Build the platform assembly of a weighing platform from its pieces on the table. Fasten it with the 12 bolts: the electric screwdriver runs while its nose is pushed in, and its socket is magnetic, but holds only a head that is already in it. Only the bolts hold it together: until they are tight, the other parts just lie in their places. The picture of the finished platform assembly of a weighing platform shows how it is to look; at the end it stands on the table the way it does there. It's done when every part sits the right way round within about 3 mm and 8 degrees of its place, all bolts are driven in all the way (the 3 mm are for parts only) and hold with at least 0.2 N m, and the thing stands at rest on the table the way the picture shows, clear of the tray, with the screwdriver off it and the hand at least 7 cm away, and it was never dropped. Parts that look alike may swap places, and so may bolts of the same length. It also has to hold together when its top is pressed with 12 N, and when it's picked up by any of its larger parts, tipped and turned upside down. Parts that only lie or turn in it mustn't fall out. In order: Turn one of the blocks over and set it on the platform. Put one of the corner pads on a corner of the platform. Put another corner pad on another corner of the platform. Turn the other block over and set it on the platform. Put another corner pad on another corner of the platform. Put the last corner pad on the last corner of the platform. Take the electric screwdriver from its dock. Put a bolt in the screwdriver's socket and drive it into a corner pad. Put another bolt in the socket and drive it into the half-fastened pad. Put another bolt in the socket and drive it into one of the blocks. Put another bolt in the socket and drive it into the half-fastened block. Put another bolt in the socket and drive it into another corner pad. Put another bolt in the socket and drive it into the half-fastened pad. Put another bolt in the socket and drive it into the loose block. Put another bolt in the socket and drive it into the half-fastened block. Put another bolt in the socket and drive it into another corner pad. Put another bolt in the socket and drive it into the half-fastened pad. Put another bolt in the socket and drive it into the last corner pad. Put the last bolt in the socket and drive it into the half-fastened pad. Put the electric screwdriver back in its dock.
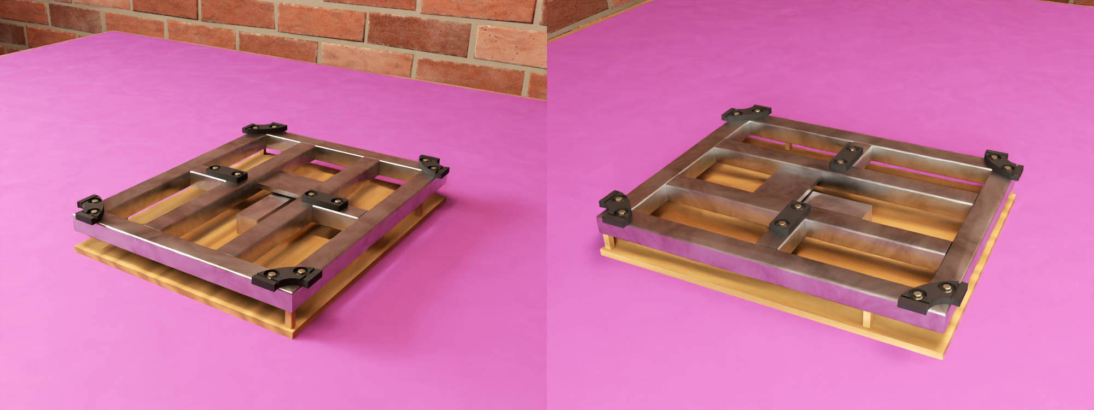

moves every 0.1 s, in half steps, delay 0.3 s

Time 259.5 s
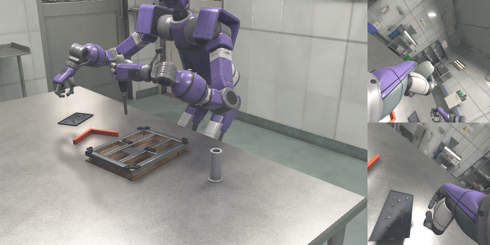C521 R366636695500600500431500428001t517535606i518559608m506543574r490540566e412608779 L437582623438499578578500562000t535436603i520462567m506463566r491466562e542622633

Lm499490493
hold
hold
Li501491491r499492489
hold
Lm500490492
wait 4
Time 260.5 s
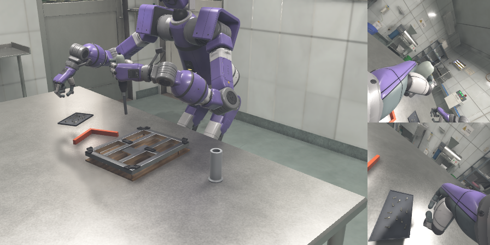C521 R366636695500600500431500428001t517535606i518559608m506543574r490540566e412608779 L437582623438499578578500562000t535436603i520462567m505463567r490466562e542622633

hold
hold
hold
hold
hold
hold
hold
Li501491490
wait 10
Li501490491
hold
hold
hold
Lm501489493
hold
hold
hold
hold
Lm499490493
Lr500491489
hold
R502502496500504500500
R508508490500508500500
R514512484500518500500
R516514480500532500500
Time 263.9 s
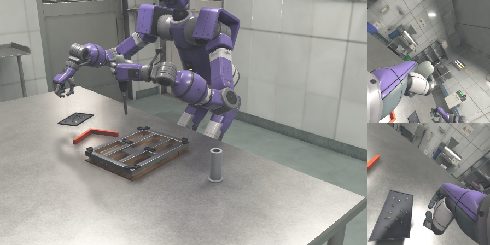C521 R366636695500600500431500428001t517535606i518559608m506543574r490540566e412608779 L437582623438499578578500562000t535436603i520462567m505463567r491466562e542622633

R520516474498544500500
R524520472498554498500 Lm500490492
R524522470496560498500
R524526468494562498500 Lr499492489
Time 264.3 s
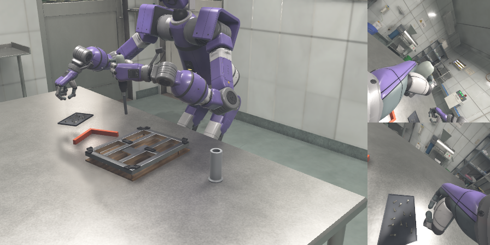C521 R369639692500600500419500442001t517535606i518559608m506543574r490540566e413612775 L437582623438499578578500562000t535436603i520462567m505463567r491466562e542622633

R524528470490562498500
R522528474488562500500
R522526478484558502500
R518526484480548502500
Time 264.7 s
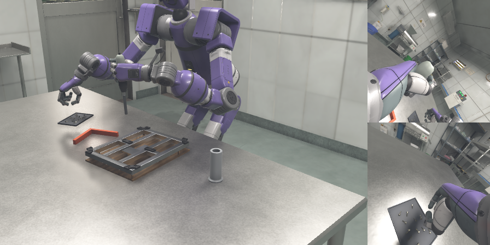C521 R373643685501600496403500477001t517535606i518559608m506543574r490540566e418621761 L437582623438499578578500562000t535436603i520462567m506463567r491466562e542622633

R514528488478534504500
R510526492480520504500
R508524496486510504500e520512512
R504524498492504502500
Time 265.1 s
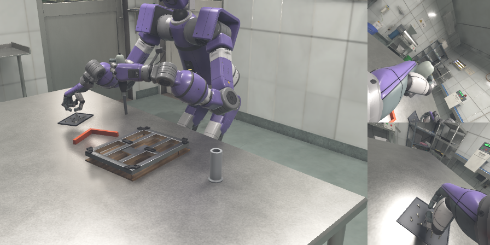C521 R378650680496598481403500523001t517535606i518559608m506543574r490540566e427629750 L437582623438499578578500562000t535436603i520462567m506463567r491466562e542622633

R502520500
hold
R500502500
Li501491490
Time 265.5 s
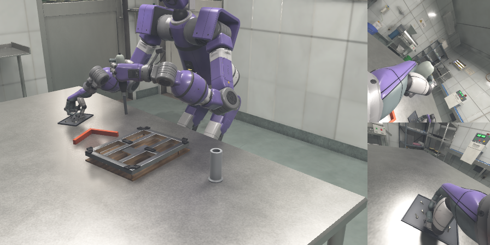C521 R379655678492596473404501530001t517535606i518559608m506543574r490540566e432632752 L437582623438499578578500562000t535436603i520462567m506463567r491466562e542622633

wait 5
Lm500489493
hold
hold
hold
Li502491491
hold
hold
hold
hold
Lm499490493
Li501490491
hold
hold
hold
R498502496
R496504492500500502500
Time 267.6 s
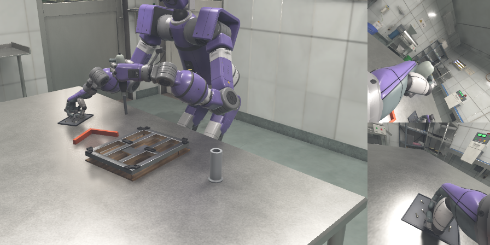C521 R379656678492596473404501529001t517535606i518559608m506543574r490540566e433632752 L437582623438499578578500562000t535436603i520462567m505463567r491466562e542622633

R496506490
R496506490
R498506492 Li501491491m500490493
R498508494
R500510498
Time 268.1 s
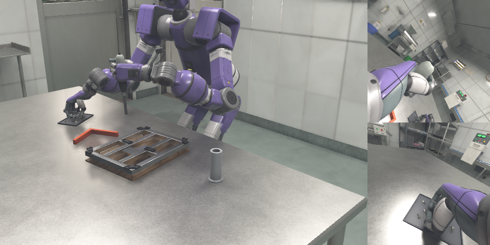C521 R378656677491596473404500529001t517535606i518559608m506543574r490540566e433632751 L437582623438499578578500562000t535436603i520462567m505463567r491466562e542622633

R500508500
R500506502502500500500
hold
R502502500
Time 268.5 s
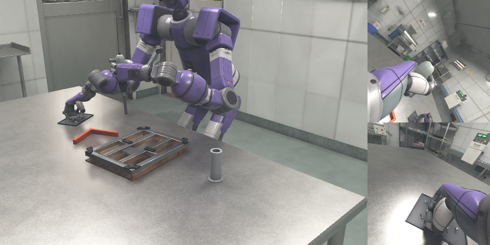C521 R378658676491596473404500529001t517535606i518559608m506543574r490540566e433632750 L437582623438499578578500562000t535436603i520462567m505463567r491466562e542622633

R502502500 Lm500490492
R500504500
hold
R500502502
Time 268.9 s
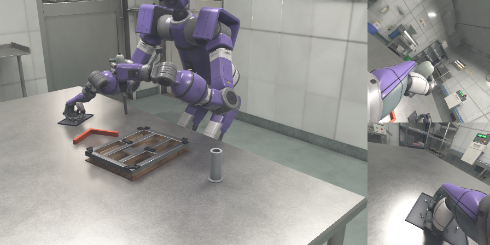C521 R378659676491596474404499529001t517535606i518559608m506543574r490540566e433632750 L437582623438499578578500562000t535436603i520462567m505463567r491466562e542622633

R500504502
hold
R500500500
hold
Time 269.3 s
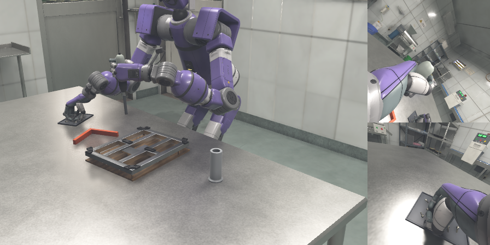C521 R378660676491596474404499529001t517535606i518559608m506543574r490540566e433632750 L437582623438499578578500562000t535436603i520462567m505463566r491466562e542622633

hold
Rt500499501
Li500490491
hold
Lm500490493
Rt500504500i500495500
R500502500
Rt500504500i501495500 Li501491491
R500502500i501495500
Li502491491r500491490
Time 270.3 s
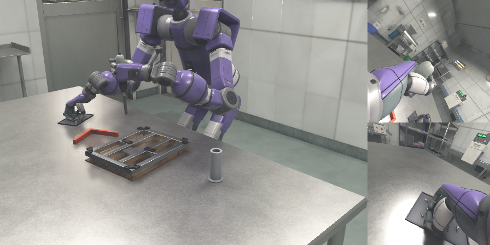C521 R378660676491596474404499529000t517535606i518558608m506543574r490540566e433632750 L437582623438499578578500562000t535436603i519462567m505463567r491466562e542622633

Rt500503500
Rt500500499i500499499
Rm500500498r500500498
hold
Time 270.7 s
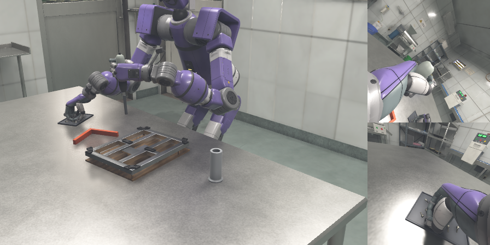C521 R378660676491596474404499529000t518539606i519552608m506543574r490540566e433632750 L437582623438499578578500562000t535436603i520462567m505463567r491466562e542622633

Rm500500497r500500497 Lr499491490
Rr500501498
hold
R500496500 L500498502
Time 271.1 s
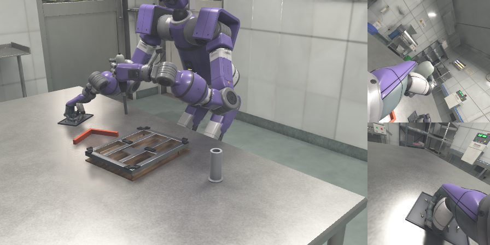C521 R378660676491596474404499529000t517539606i519552608m506543572r490540564e433632750 L437582623438499578578500562000t535436603i520462567m506463567r491466562e542622633

R500482500 L502492504
R502464498498498500500 L502488506500502502500
R508450494494490500500 L502488506500504504500
R518446486492478500500 L502488506502504504500
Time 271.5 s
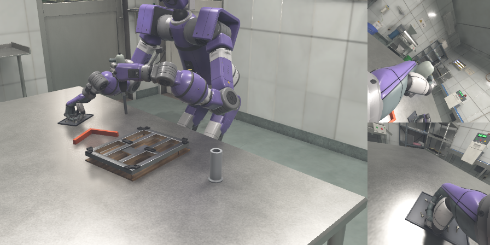C521 R378660676492596474404500529000t517538606i519552608m506543571r490541562e433632750 L437582623438499578578500562000t535436603i520462567m506463567r491466562e542622633

R534446474486466500500 L502486506502506504500
R546454463480454500500 L502486508504508506500
R551468459476448498500e495496538 L502484508504510508500r499492489
R555478455472446494500 L502484510504510510500
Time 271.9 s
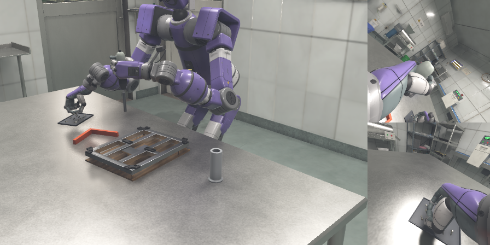C521 R381648673495595468402500518000t517538606i519552608m506543571r490541562e431631750 L438579625440496580580501560000t535436603i520462567m506463567r491466562e542622633

R557486453470446490500 L502482510506510510500
R557490451468448486500 L502482510506510510500
R559494449466450482500 L500482510506512510500
R559494449464450478500 L500484508506512510500
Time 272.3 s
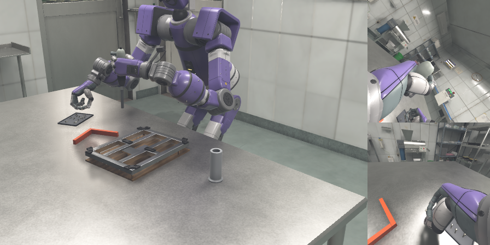C521 R393642663512587453402502479000t517538606i519552607m506543571r490541562e431631757 L438576627446489583584504555000t535436603i520462567m506463567r491466562e539623634

R557494449464454472500 L502484508506510508500
R555492449466456466500 L502484508506510508500
R555494449467460462500 L500486508506510508500
R551498449467464458500 L500488506506508508500
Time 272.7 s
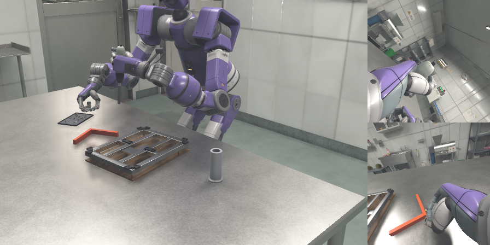C521 R406640653539573444415504447000t517538606i519552607m506543571r490541562e430630761 L439572628454481587587508548000t535436603i520462567m506463567r490466562e534624635

R547500453469468454500 L502488508504506506500i500491490
R543498457471470454500 L502488508504506504500
R539498461477476456500i500499500 L502486508
R534498468484482464500 L502486508500502502500
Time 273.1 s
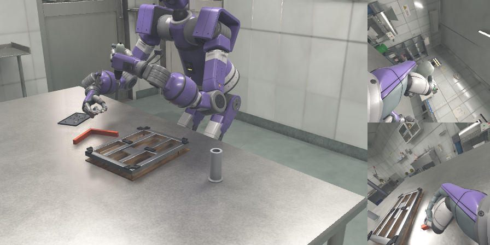C521 R420637641575540447440508421000t517539605i519552607m506543571r490541562e428630755 L439569630462473588590511542000t535436603i520462567m506463567r490466562e531625637

R528498476490490476500 L504486510
R520500484494494486500t500501500 L504486510i501491491
R510500492i500499499
R502500498500500498500
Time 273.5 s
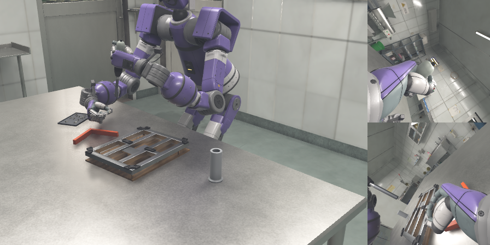C521 R429635634590508457456510411000t517539605i519551608m506543571r490541562e433632742 L440566632464470589591512540000t535436603i519462567m505463567r490466562e529625637

R500500500 Lr499491490
L500498500i502491491
hold
hold
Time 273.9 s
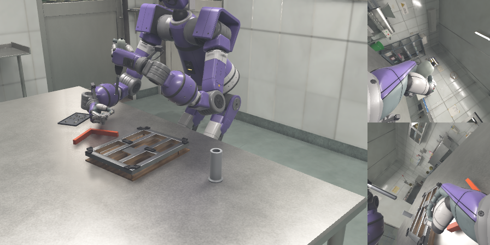C521 R431635632591503458458511410000t517539606i519551608m506543571r490541562e435632738 L440565633464471589591512540000t535436603i520462567m505463567r490466562e530625637

hold
hold
hold
hold
hold
hold
hold
Lr500491490
hold
hold
Li501491491
hold
hold
hold
Lr499491490
hold
hold
hold
hold
hold
Li500491491
hold
hold
hold
hold
Li501491491
hold
hold
hold
Li502491491
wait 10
Li501491491m499490493
hold
hold
hold
L498504502
L492518506
R500500500502500498500 L486534510500498498500
R500500500506502496500 L482542512m500490493
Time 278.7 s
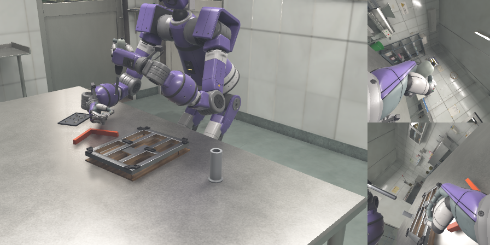C521 R431635632591503458458511410000t517539606i519551608m506543571r490541562e435632738 L440564633464471589591512540000t535436603i520462567m505463567r491466562e530625637

R500500502508502496500 L482546514500496500500r499491490
R500500502506502496500 L482546514500496500500
R502500500506502496500 L482546514498496498500
R502500500 L486534510498496498500
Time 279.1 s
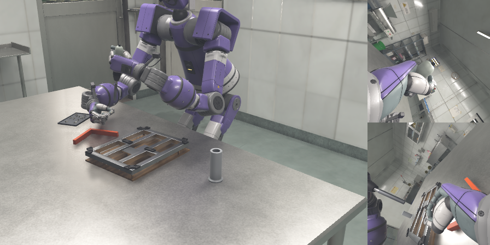C521 R431635632591503458458514410000t517539606i519551608m506543571r490541562e435632739 L437572635463470588590511542000t535436603i520462567m505463567r491466562e529627640

R500500500504500498500 L490524508
L494512504m500490492
L498502502
hold
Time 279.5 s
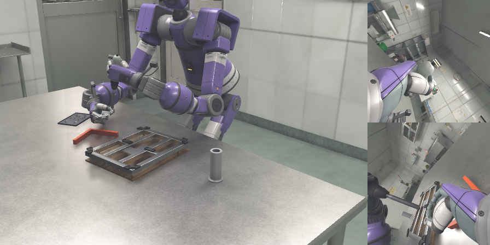C521 R431635632590502457457518411000t517539606i519551608m506543571r490541562e434632740 L434581637460470587589511544000t535436603i520462567m505463567r490466562e529631646

hold
hold
hold
Lm501490493
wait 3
Li500491491
Lm499490493
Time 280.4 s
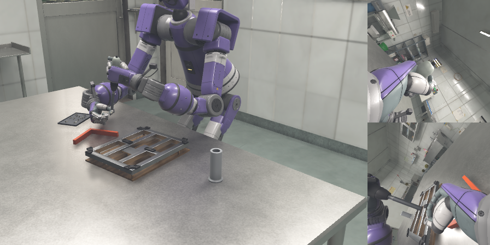C521 R431635632590502457458519412000t517539606i519551608m506543571r490541562e434632740 L433582638460470587589511544000t535436603i520462567m506463567r490466562e529631647

hold
hold
Li501491491
hold
hold
hold
Li502491491
hold
hold
hold
Lm500490492
hold
hold
hold
hold
hold
hold
hold
hold
hold
hold
Li501491491
Lm500490493
hold
hold
hold
hold
hold
Lr500491489
hold
hold
hold
hold
hold
hold
Lr499491490
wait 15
Lr499491490
hold
hold
hold
hold
hold
hold
Li500491490
hold
R502498500500496498500
R504494498500490496500
R504490496500488496500 Li501491491
R502490494498486496500
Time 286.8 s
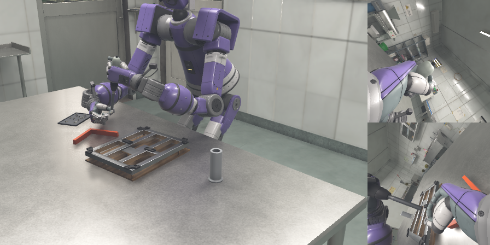C521 R431635632590502457458519412000t517539606i519551608m506543571r490541562e434632740 L433582638460470587589511544000t535436603i519462567m505463567r491466562e529631647

R502492496498490496500
R502494498
R500494500 Li502491491
R500494500500504502500
